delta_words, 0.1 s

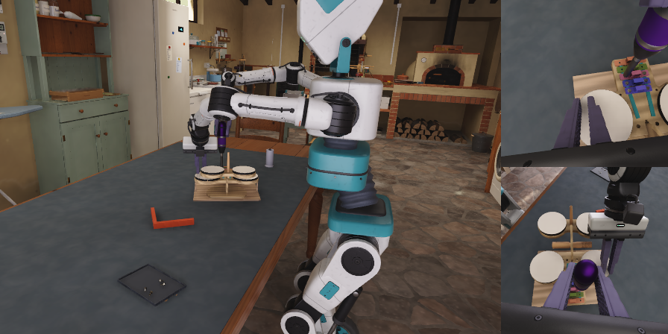R -107 313 1481, -5 79 -61, -100 0 8, 35. L -187 457 1428, -5 86 50, 99 0 11, 12. Base. Camera 1311, 1 29 96, 100 -4 0

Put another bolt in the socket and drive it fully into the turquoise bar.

R down 3 away 1 close 10 L right 1 down 6 near 1 tipaway 0 open 1 B500500500
